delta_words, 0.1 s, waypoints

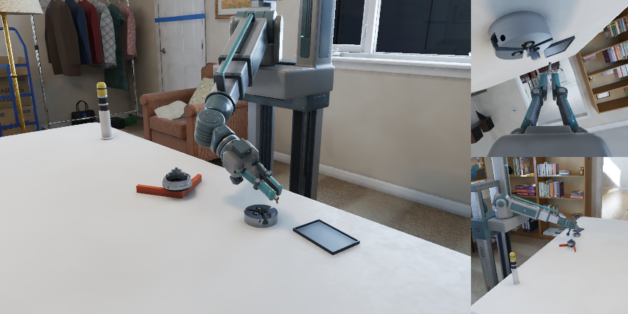R 81 327 771, 64 45 -63, 77 -31 56, 7. Base. Camera 405, 0 31 95, 100 0 0

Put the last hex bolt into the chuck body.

R left 12 up 1 away 8 tipnear 4 cw 4 tipright 1 close 3 B500500500
